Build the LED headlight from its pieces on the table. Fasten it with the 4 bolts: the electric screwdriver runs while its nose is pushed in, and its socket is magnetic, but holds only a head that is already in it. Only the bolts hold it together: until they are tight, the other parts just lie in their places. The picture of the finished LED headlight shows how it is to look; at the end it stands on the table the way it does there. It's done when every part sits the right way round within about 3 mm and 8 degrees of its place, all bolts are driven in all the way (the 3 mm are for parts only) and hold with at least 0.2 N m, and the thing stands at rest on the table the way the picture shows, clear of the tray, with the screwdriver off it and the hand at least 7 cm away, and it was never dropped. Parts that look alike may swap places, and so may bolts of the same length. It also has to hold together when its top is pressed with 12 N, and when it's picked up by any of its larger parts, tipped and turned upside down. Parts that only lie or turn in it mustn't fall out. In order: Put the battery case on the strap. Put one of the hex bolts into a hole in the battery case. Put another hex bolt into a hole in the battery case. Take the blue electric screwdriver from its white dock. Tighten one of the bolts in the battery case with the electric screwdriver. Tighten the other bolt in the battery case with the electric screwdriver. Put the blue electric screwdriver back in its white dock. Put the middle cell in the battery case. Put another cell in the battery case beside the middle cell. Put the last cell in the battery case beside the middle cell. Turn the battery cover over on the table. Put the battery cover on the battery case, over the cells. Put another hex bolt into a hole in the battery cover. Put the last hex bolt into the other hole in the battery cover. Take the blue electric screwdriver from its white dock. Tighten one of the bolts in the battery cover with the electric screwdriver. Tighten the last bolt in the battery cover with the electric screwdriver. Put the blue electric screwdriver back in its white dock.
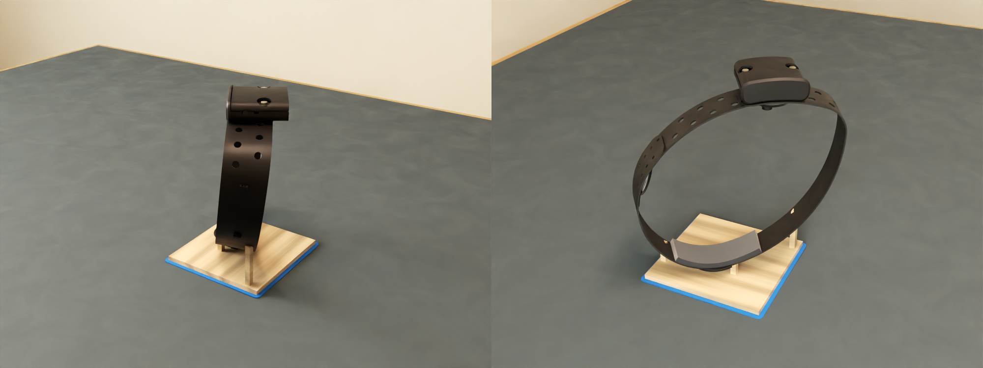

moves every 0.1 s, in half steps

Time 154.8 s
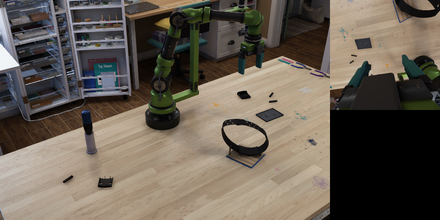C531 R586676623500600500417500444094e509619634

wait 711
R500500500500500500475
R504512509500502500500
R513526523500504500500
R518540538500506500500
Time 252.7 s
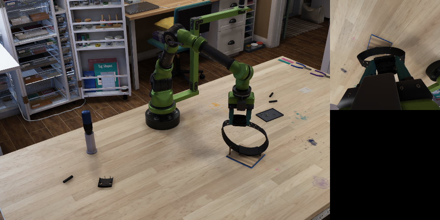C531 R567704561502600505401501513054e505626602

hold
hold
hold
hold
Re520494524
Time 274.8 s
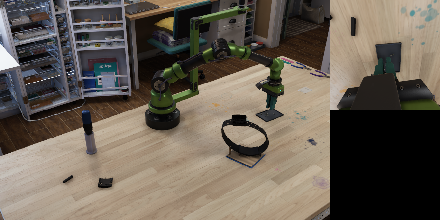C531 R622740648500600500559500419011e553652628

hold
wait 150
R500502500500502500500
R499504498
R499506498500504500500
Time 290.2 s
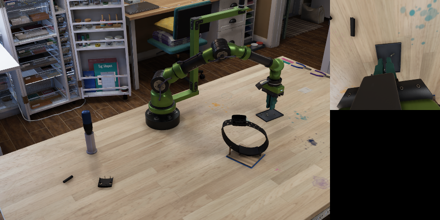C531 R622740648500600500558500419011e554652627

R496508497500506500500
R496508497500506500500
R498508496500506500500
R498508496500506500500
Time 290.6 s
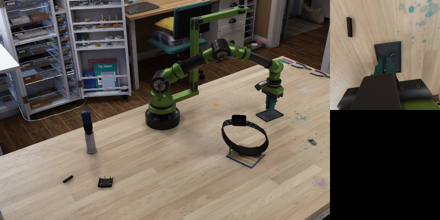C531 R622742648500600500554500416011e554653627

R498508496500506500500
R498508496500506500500
R496510497500506500500
R496510497500506500500
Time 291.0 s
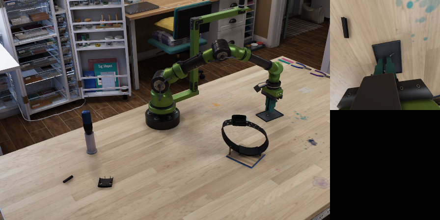C531 R621744647500600500551500414011e554653627

R497508499500506500500
R497508499500506500500
R499508498
R499506498500504500500
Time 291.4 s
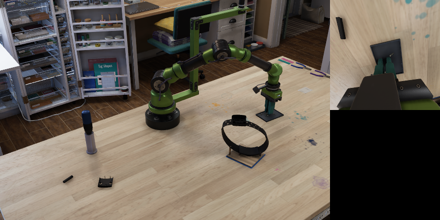C531 R621746647500600500547500412011e554653627

R499506498
R499506498500502500500
R500506500
R500504500
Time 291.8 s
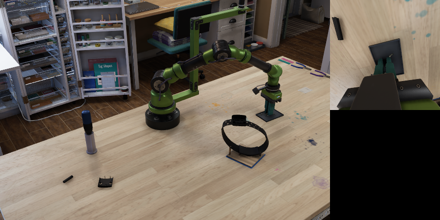C531 R620747646500600500545500411011e554654627

R500502500
R500502500
R500504500
R500504500
R500500500
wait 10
R500500500500500500489
hold
hold
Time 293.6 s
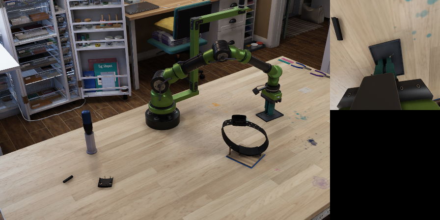C531 R620747646500600500546500411011e554654627

hold
hold
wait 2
R500494500
R500486500
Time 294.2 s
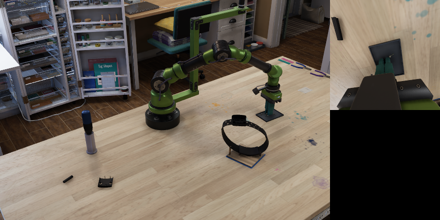C531 R620747646500600500546500411006e554654627

R500480500
R500478500
R500484500
hold
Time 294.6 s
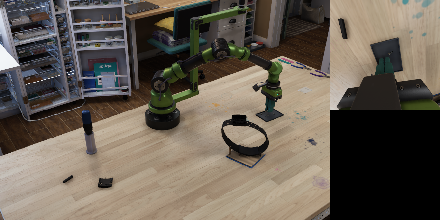C531 R620743646500600500546500411006e553652627

hold
hold
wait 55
R494490492503498496500
R487480477508494489500
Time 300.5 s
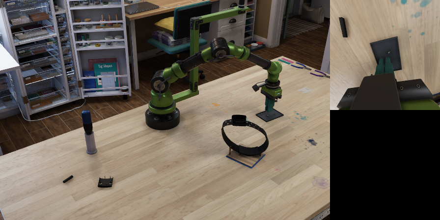C531 R620741645502600501547500412006e552651626

R479466466512492483500
R475454457515490480500
R470444448516488477500
R465438441516486477500
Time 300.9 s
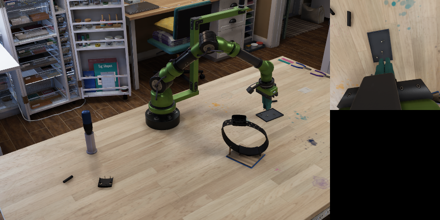C531 R614731635518598513554501416006e539639615

R465436441516486477500
R467434440516486477500
R466434439516486479500
R463436438515486480500
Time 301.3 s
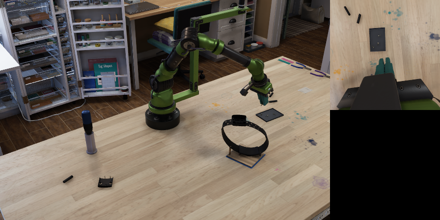C531 R606716622532591527563501422006e519631603

R464434435515486480500
R464432435515486481500
R463432436515484481500
R459434438515484481500e427516455
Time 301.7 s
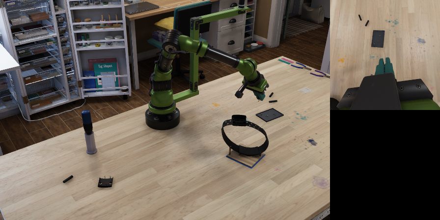C531 R598701608542581541571499430006e502630595

R454438438515484481500
R454442436517482481500
R453448434519480480500
R449452431519478480500
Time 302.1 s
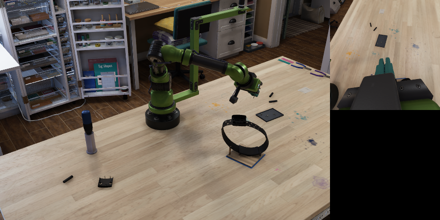C531 R587688594547568557580495440006e488636585

R447464428522476481500
R444476425522476481500
R444492425524474480500
R447506426525474479500
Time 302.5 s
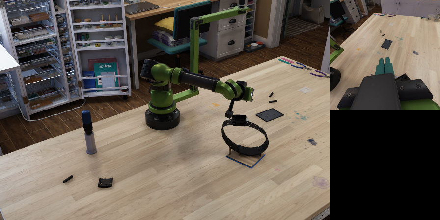C531 R575684578544549575589491454006e482650573

R455520433526474481500
R461530441524476484500
R470532457518482487500
R478528468515486490500
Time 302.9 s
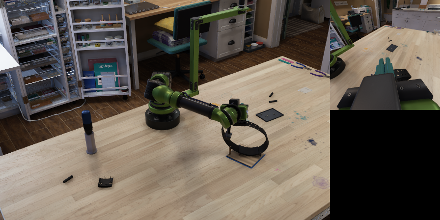C531 R567689566537531588593485466006e484667564

R488520484509492496500
hold
R500502500500498500500
hold
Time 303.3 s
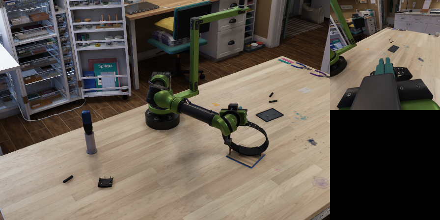C531 R566691565534528590594485469006e486671563

hold
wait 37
R500502500
R500510500497500499500
R499520498
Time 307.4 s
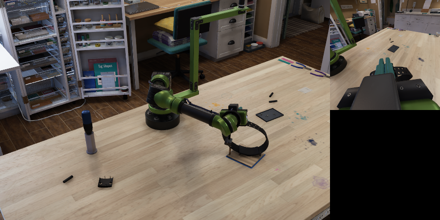C531 R566691565534529589594485469006e486671563

R499522498
R499522498497502499500
R499522498
R499520498
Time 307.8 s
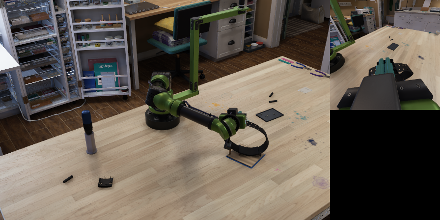C531 R566696564535530589593484468006e485673562

hold
hold
hold
hold
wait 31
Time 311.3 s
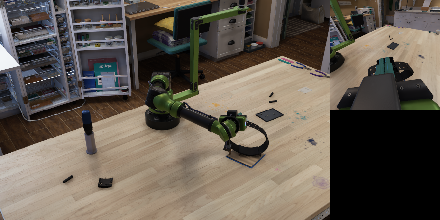C531 R566698564535530589593484468006e485674562

R500500500504500498500
R499500498506500499500
R499500498506500499500
R502502499502500499500
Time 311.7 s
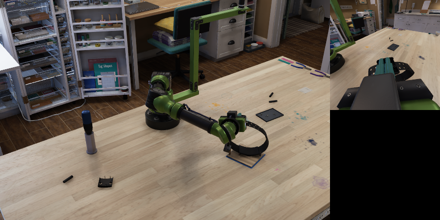C531 R565698564535526590593484468006e485675562

hold
R500500500
Re501490502
hold
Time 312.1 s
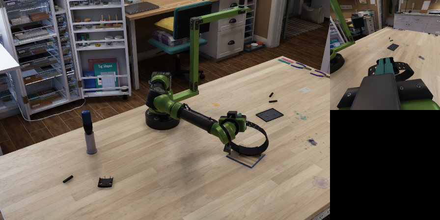C531 R566698564536527590593484468006e486674562

R500500500497500499500
R498500501496502500500
R498500501497502499500
hold
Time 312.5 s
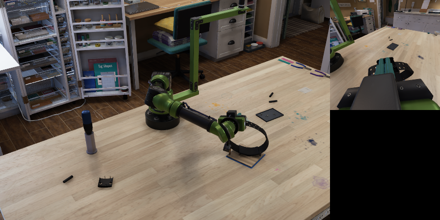C531 R565698564537528589593483467006e485673562

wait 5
R500502500
hold
R500504500
hold
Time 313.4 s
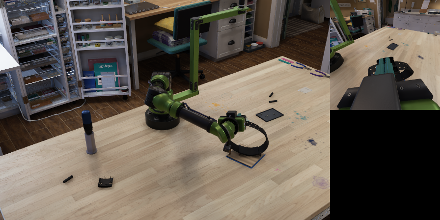C531 R565698564537528589593483467006e485673562

R500502500
R500502500
R500504500
hold
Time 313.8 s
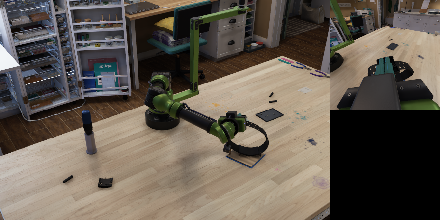C531 R565699564537528589593483467006e485674562

hold
hold
hold
hold
R500500500498500501514
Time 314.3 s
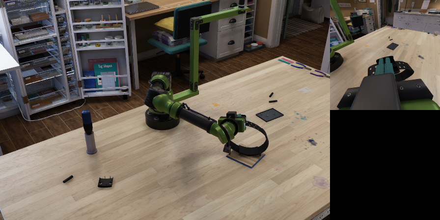C531 R565699564537528589593483467006e485674562

R500500500498500501504
hold
hold
hold
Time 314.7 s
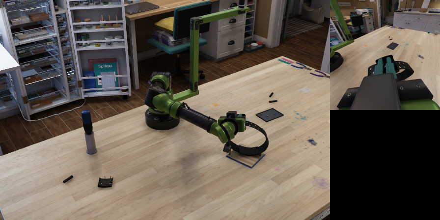C531 R565699564536529589593483467017e485673562

hold
hold
hold
hold
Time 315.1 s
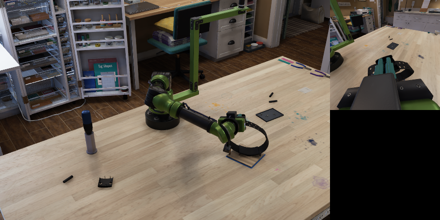C531 R565699564536529589593483467010e485673562

hold
hold
hold
hold
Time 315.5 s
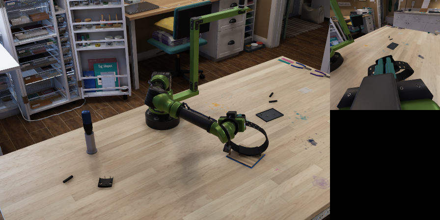C531 R565699564536529589593483467010e485673562

Re504490503
hold
hold
hold
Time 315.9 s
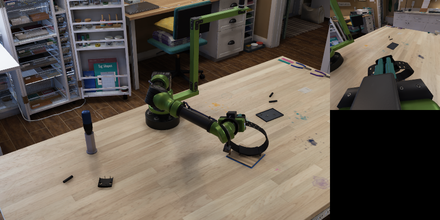C531 R565699564536529589593483467010e485672562

hold
hold
hold
hold
hold
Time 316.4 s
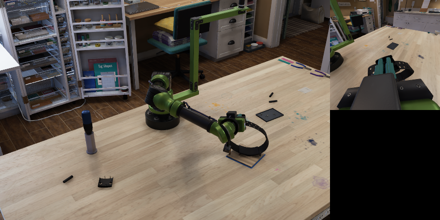C531 R565699564536529589593483467010e485672562

hold
hold
hold
hold
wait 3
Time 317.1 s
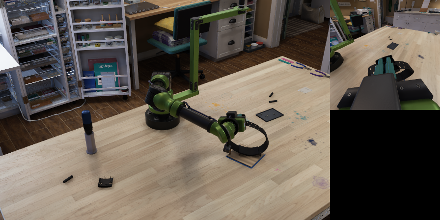C531 R565699564536529589593483467010e485672562

hold
hold
hold
hold
hold
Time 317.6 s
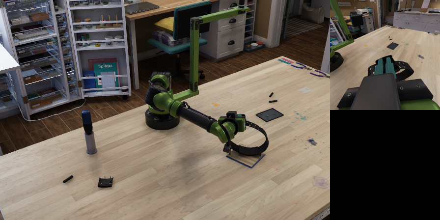C531 R565699564536529589593483467010e485672562

hold
hold
hold
hold
hold
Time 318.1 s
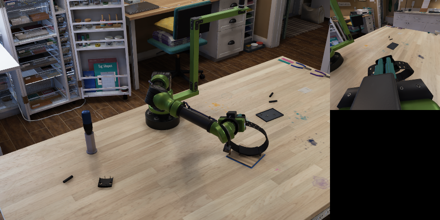C531 R565699564536529589593483467010e485672562

hold
hold
hold
hold
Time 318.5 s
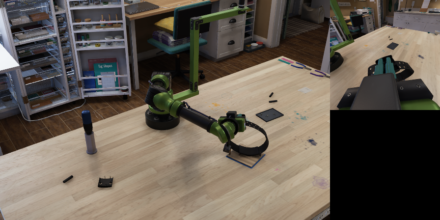C531 R565699564536529589593483467010e485672562

hold
hold
hold
hold
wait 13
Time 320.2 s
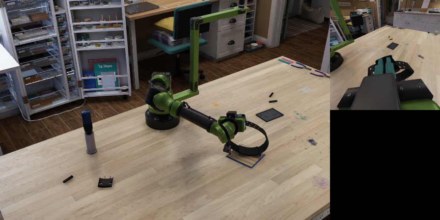C531 R565699564536529589593483467010e485672562

hold
hold
hold
hold
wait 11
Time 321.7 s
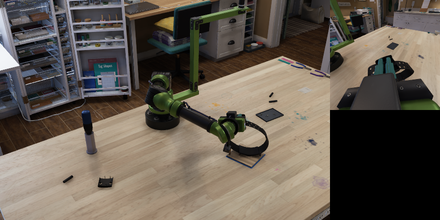C531 R565699564536529589593483467010e485672562

hold
hold
hold
hold
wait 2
